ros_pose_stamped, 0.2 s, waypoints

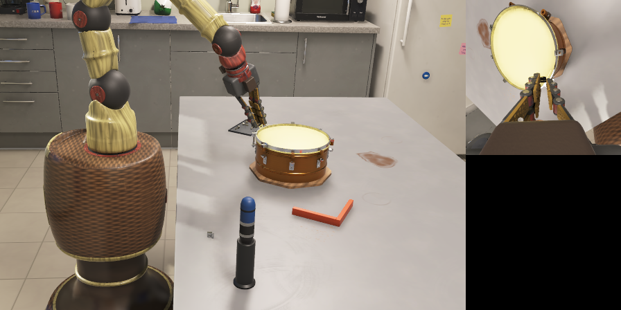R 480 -120 176, 37 25 -90, -77 -46 -44, 12. Base. Camera 264 -1623 694, 9 92 -39, 100 -8 3
pose: {position: {x: 0.4803, y: -0.1203, z: 0.1765}, orientation: {x: -0.848, y: 0.478, z: -0.102, w: 0.205}}
gripper: {position: 0.0118}
base: {forward: 0.0000, left: 0.0000, turn_left: 0.000}

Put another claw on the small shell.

pose: {position: {x: 0.5081, y: -0.1269, z: 0.1843}, orientation: {x: -0.753, y: 0.607, z: -0.085, w: 0.239}}
gripper: {position: 0.0003}
